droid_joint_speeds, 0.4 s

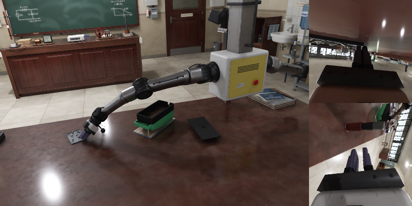R joints -25 72 22 133 131 -74 -161, 278 -288 182, -17 85 -50, -10 49 87, 15. L joints 63 87 -117 44 68 -34 -86, 185 982 25, -13 74 -66, -98 -19 -1, 3. Torso joints 242. Base. Camera -1138 986 779, 86 -31 -41, -37 -93 -6

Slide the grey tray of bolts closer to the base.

[-0.02, -0.02, 0.03, 0.01, 0.00, -0.02, 0.01, 0.84, -0.14, 0.30, -0.07, 0.31, -0.27, 0.44, 0.11, 1.00, 0.000, 0.000, 0.000, 0.000]
